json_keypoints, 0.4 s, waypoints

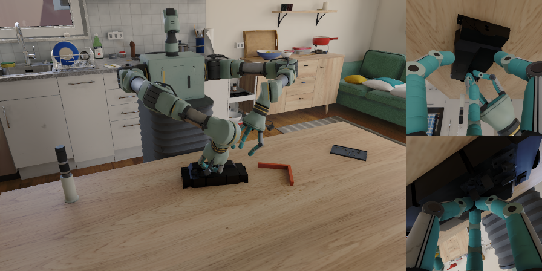R 504 -24 59, -55 3 -83, -80 -30 52, 6, tips 0 -10 145, 9 6 145, -9 7 146. L 508 114 114, 0 -45 -89, 86 45 -23, 64, tips 0 40 147, 34 -20 147, -35 -20 147. Base. Camera 1377 -441 625, -83 37 -41, 41 91 -1
{"right": {"points": [570.3, -28.0, 159.3, 514.1, -20.5, 52.7, 493.6, -28.1, 66.1], "thumb": [0.0, -10.5, 145.2], "index": [8.6, 5.8, 145.3], "middle": [-9.3, 6.8, 145.9]}, "left": {"points": [508.2, 167.9, 221.2, 544.6, 132.6, 104.6, 471.9, 94.9, 123.5], "thumb": [0.0, 40.1, 147.0], "index": [34.4, -19.8, 147.2], "middle": [-34.8, -20.4, 147.1]}, "base": [0.0, 0.0, 0.000]}

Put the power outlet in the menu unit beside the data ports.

{"right": {"points": [573.1, -27.5, 163.7, 518.8, -19.1, 56.0, 494.7, -28.1, 71.7], "thumb": [0.0, -12.7, 145.2], "index": [11.5, 7.1, 145.2], "middle": [-11.9, 7.4, 145.9]}, "left": {"points": [508.1, 167.9, 221.2, 544.5, 132.6, 104.6, 471.9, 95.0, 123.6], "thumb": [0.0, 40.0, 147.0], "index": [34.2, -19.6, 147.1], "middle": [-34.5, -20.3, 147.1]}, "base": [0.0, 0.1, 0.000]}
